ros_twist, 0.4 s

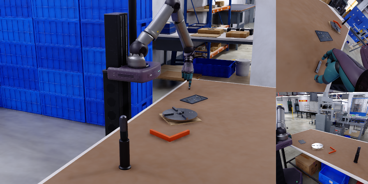R 309 257 37, 0 0 -100, 28 -96 0, 41, tips 15 8 124, 15 86 126, 6 43 74, -10 40 66, -21 39 60. Base. Camera 1054 -1987 682, -43 86 -29, 89 45 -1

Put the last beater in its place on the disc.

twist: {linear: {x: -0.003, y: -0.009, z: -0.037}, angular: {x: 0.00, y: 0.00, z: -0.02}}
gripper: {position: 0.042}
thumb: {thumb_x: 0.000, thumb_y: 0.000, thumb_z: 0.000}
index: {index_x: 0.000, index_y: 0.000, index_z: 0.000}
middle: {middle_x: 0.000, middle_y: 0.000, middle_z: 0.000}
ring: {ring_x: 0.000, ring_y: 0.000, ring_z: 0.000}
little: {little_x: 0.000, little_y: 0.000, little_z: 0.000}
cmd_vel: {linear: {x: 0.000, y: 0.000}, angular: {z: 0.000}}
